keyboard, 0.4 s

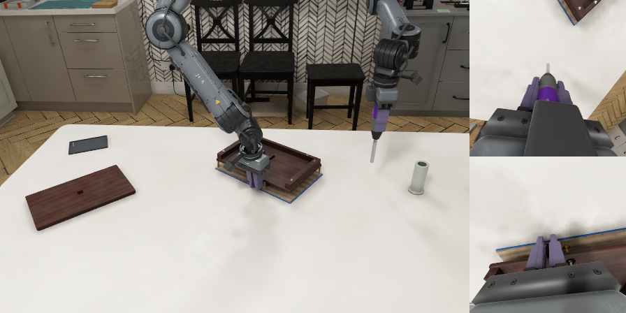R 31 784 1050, 9 99 10, -76 0 65, 13. L 391 580 1047, 0 100 0, 6 0 100, 35. Base. Camera 812, -3 54 84, 100 5 0

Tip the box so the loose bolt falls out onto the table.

R> f6 w4 i3 l3 L> x10
